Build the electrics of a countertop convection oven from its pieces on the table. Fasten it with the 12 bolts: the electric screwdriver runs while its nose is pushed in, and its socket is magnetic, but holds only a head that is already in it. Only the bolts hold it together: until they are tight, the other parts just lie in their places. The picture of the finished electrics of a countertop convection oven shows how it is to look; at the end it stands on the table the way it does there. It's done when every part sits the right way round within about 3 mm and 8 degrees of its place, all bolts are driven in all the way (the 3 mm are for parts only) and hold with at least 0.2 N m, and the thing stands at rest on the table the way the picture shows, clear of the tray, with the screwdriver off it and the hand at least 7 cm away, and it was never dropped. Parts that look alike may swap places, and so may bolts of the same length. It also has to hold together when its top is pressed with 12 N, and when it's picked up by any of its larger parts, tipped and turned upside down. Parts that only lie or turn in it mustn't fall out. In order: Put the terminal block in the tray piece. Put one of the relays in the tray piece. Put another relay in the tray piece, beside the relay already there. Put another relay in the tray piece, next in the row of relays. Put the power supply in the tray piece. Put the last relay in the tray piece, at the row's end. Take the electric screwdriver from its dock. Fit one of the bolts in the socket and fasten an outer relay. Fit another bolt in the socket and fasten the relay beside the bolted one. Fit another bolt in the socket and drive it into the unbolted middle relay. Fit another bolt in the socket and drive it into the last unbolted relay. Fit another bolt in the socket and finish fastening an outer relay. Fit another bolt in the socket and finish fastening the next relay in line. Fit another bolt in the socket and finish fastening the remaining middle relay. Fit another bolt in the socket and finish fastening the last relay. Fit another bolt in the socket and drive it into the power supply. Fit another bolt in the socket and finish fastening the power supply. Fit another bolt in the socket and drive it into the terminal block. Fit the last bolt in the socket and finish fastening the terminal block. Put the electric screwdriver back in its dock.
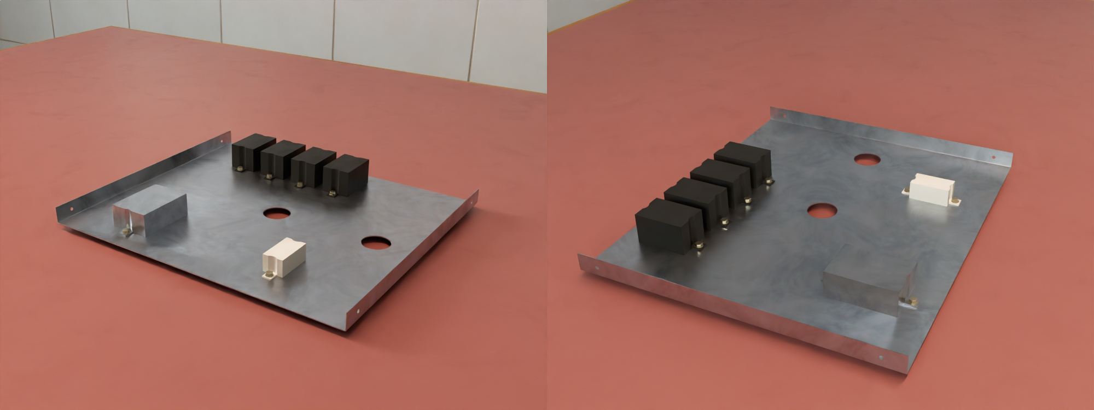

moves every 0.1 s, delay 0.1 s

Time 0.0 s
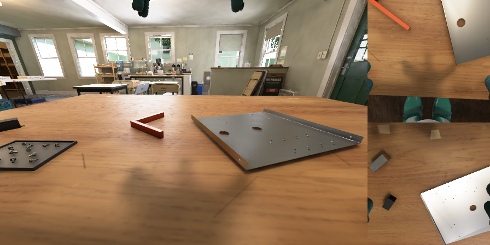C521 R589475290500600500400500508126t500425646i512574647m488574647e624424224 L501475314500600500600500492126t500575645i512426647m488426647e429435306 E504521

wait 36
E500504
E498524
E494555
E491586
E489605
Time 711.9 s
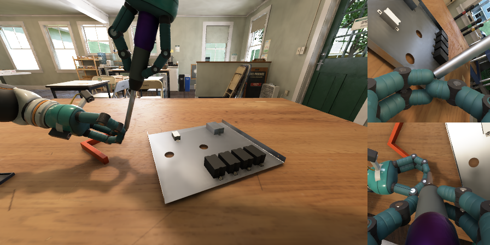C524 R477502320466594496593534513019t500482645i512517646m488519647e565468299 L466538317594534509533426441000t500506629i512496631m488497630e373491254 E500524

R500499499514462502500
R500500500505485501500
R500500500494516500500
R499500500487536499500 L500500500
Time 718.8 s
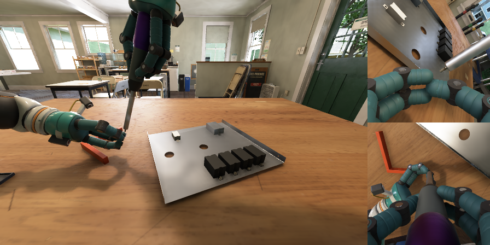C524 R478502320466594496580526446019t500482645i512517646m488519647e565467299 L464542317594534509533426441000t500506629i512496631m488496631e373493253 E500524

hold
hold
hold
hold
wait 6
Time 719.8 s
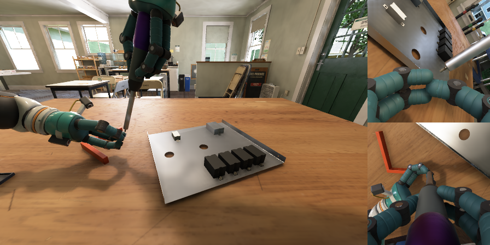C524 R478502320466594496580526446019t500482645i512517646m488519647e565467299 L464542317594534509533426441000t500506629i512496631m488496631e373493253 E500524

hold
hold
hold
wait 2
R504499500 L494501497498500502500t500501500m500499500
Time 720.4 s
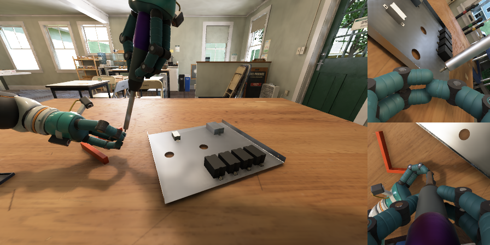C524 R478502320466594496580526446019t500482645i512517646m488519647e565467299 L464542317594534509533426441000t500506629i512496631m488496631e373493253 E500524

R508500501499502499500 L484503492496499506500t500503500i500497500m500497500
R518500502499505497500 L472504486493499511500t500504500i500495500m500495500
R528500503498508495500 L463503481489498515500t500504500i500494500m500495500
R537501504498511493500 L457502479487498518500i500496500
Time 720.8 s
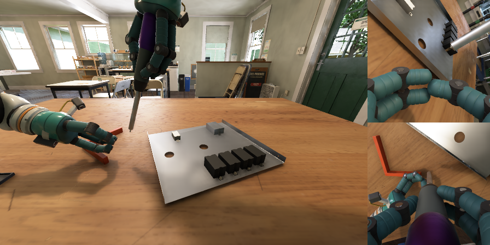C524 R482503321468595497579524443019t500482645i512517646m488519647e568467298 L458544314590543508540426446000t500508629i512494631m488494631e370487251 E500524

R544504505497513492500 L455504479486498519500e491459490
R548505505497514492500 L455505480487497519500
R550505505497514492500 L454504481488496520500
R549504505498514492500 L454504481488495520500
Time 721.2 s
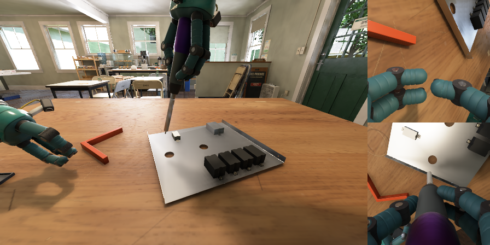C524 R500504323478598498569514429019t500482645i512517646m488519647e580466296 L438546304575566501562431462003t500511629i512490631m488491631e366470246 E500524

R547504505498514492500 L454504481489495520500
R547505505499514492500 L454504480490495520500
R547504505499514492500 L455504480490495520500
R545505504499513492500 L454505479491494520500
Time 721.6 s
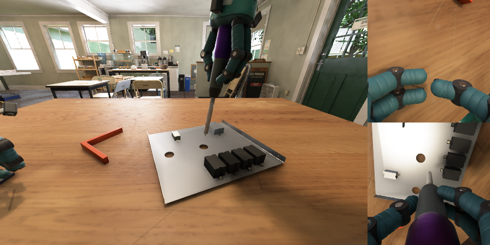C524 R521507325489599499553505415019t500482645i512517646m488519647e593465292 L417548296552585493582447478004t500511629i512490631m488490631e364460240 E500524

R540508503499512493500 L454506479493493521500
R531512502500509495500 L454506479493493521500
R521515501500505497500 L456505478493493521500
R513517500500503498500 L461505481495493519500
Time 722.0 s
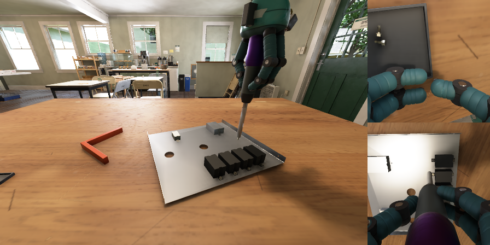C524 R539511327499600500538500407019t500482645i512517646m488519647e602465287 L397551286525596486596473493004t500511629i512490631m488490631e363454234 E500524

R506517499m500472487 L470507486496495515500
R501514499 L481509493497497509500
R500509500 L492512498
R499504501 L499511499500500501500
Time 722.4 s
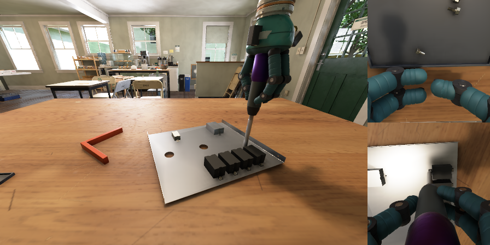C524 R543518326500600500535499406019t500482645i512517646m488519647e604468286 L383554280505598481600495502004t500511629i512490631m488490631e363453232 E500524

L501509499
R500499500 L501505501
L501503504
L501501506
